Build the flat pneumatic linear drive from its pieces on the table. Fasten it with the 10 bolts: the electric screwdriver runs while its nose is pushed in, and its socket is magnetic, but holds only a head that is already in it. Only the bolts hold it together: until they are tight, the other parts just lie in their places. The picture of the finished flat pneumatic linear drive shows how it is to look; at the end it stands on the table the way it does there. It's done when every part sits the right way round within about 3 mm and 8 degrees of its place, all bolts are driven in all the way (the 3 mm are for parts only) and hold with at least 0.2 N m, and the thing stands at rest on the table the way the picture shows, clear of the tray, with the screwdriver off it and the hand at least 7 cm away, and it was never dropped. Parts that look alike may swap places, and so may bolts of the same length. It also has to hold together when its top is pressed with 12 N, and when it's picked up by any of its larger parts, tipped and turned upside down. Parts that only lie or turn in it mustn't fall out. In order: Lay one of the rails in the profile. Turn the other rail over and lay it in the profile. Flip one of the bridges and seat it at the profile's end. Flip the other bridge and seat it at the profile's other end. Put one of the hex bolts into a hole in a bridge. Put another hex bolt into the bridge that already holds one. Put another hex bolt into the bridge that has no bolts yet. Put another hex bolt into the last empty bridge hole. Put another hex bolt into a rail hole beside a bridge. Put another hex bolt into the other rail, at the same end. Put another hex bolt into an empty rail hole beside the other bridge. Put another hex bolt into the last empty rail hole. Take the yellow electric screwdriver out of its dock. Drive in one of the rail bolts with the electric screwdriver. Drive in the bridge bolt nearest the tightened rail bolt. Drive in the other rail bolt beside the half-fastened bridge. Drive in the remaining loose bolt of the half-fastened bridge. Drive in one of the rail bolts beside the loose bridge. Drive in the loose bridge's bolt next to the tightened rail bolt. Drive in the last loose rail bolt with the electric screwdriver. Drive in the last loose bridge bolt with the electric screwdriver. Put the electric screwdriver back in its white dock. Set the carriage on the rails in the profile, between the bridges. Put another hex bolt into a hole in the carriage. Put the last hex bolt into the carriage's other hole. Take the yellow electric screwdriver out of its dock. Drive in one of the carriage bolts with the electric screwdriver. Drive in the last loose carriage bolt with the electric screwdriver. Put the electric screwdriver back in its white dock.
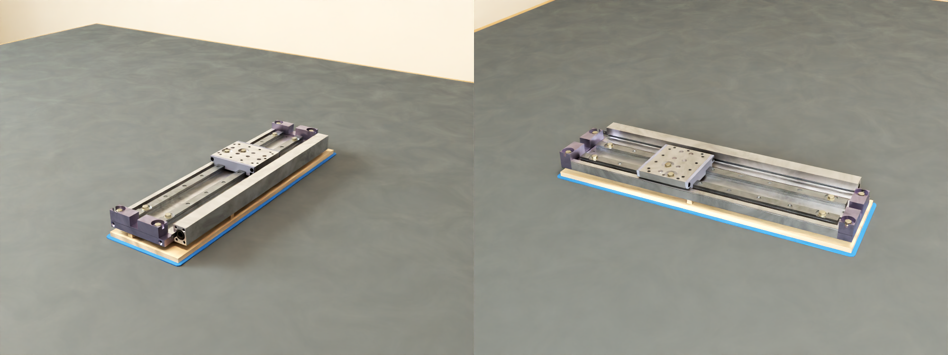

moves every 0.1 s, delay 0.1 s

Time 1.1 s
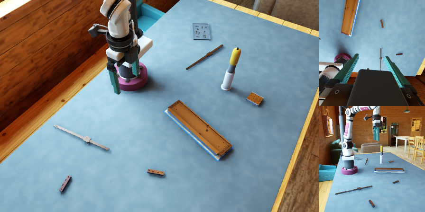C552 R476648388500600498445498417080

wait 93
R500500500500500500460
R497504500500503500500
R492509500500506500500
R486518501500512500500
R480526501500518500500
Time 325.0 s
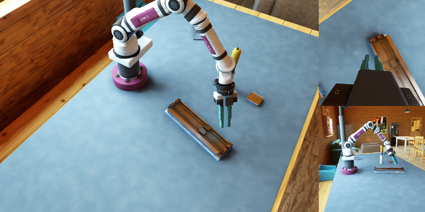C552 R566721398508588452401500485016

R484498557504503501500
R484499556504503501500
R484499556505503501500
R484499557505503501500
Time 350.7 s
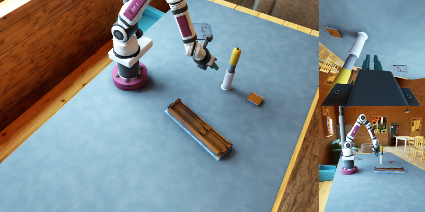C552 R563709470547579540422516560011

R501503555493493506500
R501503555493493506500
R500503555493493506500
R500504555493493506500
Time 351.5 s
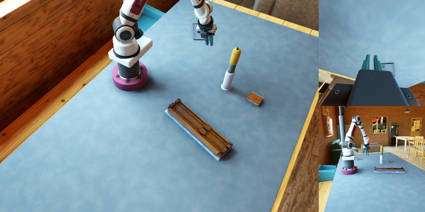C552 R563713515524593526410512541011

R501507556493493506500
R501509555493494506500
R500511555493494506500
R500513555494494506500
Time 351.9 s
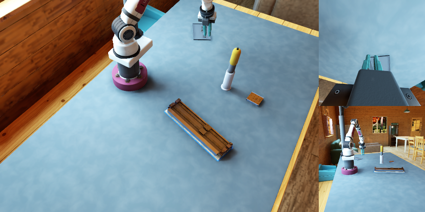C552 R563717538514598516405508532011

R500514555494494506500
R501516554494494506500
R501518551494494506500
R500519545495495505500
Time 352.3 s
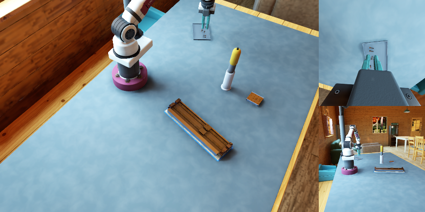C552 R563723560503600506403502523011

R499518536496496503500
R499516525497497502500
R500513514
R501509506
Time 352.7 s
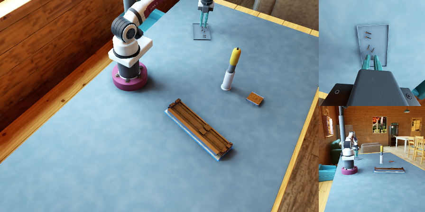C552 R562730573498600499402498518011

R501504502
hold
hold
hold
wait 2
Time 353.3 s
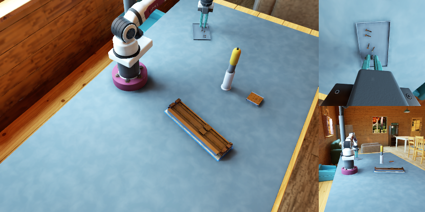C552 R563731574498600500402498518011

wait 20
R500501500500500500503
R499502500
R498503500500500500495
R499503500
R500504500
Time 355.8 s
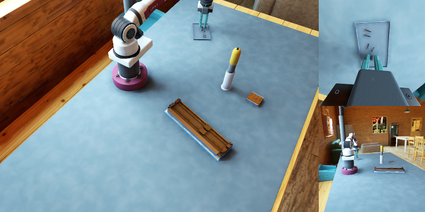C552 R562732574498600500402498518009

R500505500
R500505500
R500504500
R500503500
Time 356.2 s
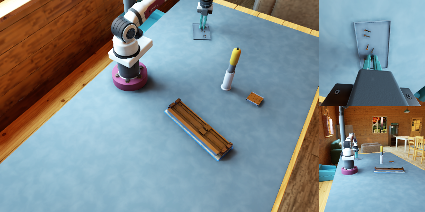C552 R562734574498600500402498518008

R500502500
R500502500500500500492
hold
hold
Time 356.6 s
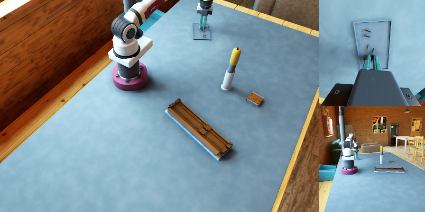C552 R562735574498600500402498518008

hold
hold
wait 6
R500499500500499500500
R500497499500498500500
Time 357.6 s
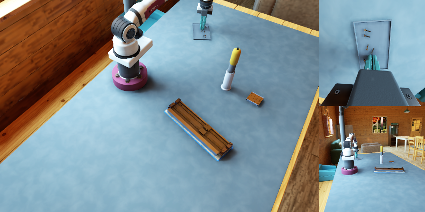C552 R562735574498600500402498518002

R500494497500494500500
R499493495500490500500
R498493492500483500500
R498494490499477500500
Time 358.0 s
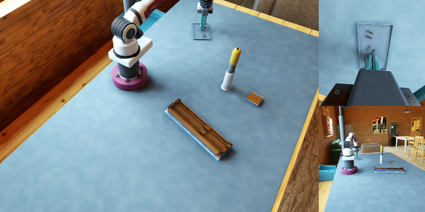C552 R562733572498600500400498506002

R497496488499473501500
R497498487499470501500
R497498487500470500500
R497499487500470500500
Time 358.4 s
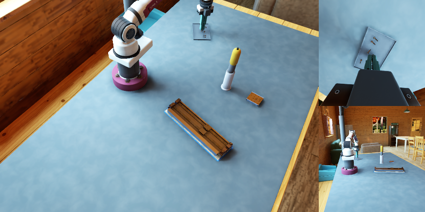C552 R561731567499600499408499461002

R497499488499470500500
R497500488499469500500
R496501488499469501500
R497501488499470501500
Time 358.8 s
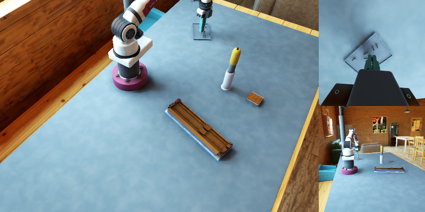C552 R559731562500600498430499429002

R497502488499471500500
R497503489500473500500
R498504491500478500500
R499506493500483500500
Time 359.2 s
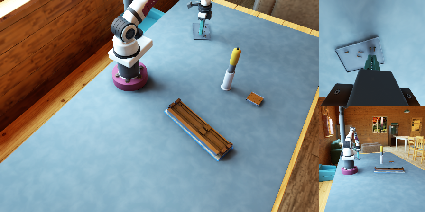C552 R558732558500600498464499407002

R499506496499489500500
R499506498499495500500
R500505499
R500503499500499500514
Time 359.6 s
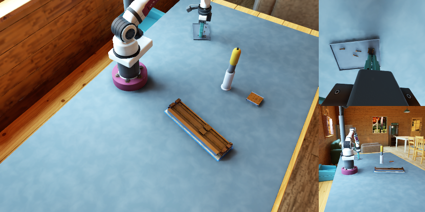C552 R558735556501600497477498403002

R500501500501500500507
hold
R500500500500500500500
hold
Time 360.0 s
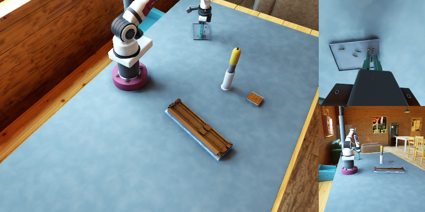C552 R558735556501600498477498403007

hold
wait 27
R500498500
R499494500
R497491501499500498500
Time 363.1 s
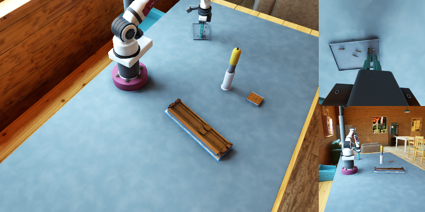C552 R557734556501600498477498403007

R494490501499500495504
R493491501498500493500
R492494502498500492500
R493498502498500493500
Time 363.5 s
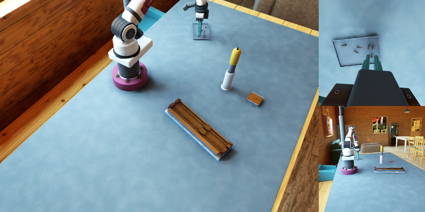C552 R555731556508600496477498403011

R495502502499500496500
hold
hold
hold
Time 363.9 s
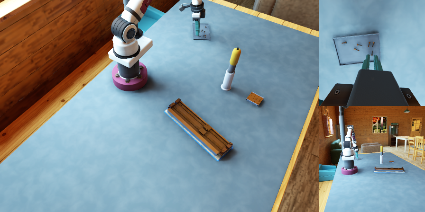C552 R553731557514599495477498403011

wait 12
R500501500
R500504499
R500506499500500499500
R500506500
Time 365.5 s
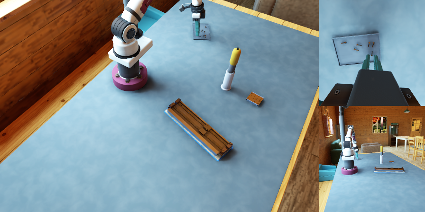C552 R553732557514599495477498403011

R499505500
R500505500
R500504500
R500503500
